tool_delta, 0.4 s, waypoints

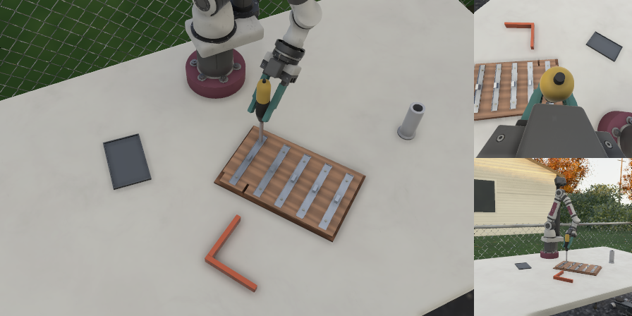R 54 922 755, -39 79 -47, -77 0 64, 33. Camera 1071, 0 83 56, 100 0 0

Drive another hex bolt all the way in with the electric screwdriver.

R503500495500500500467
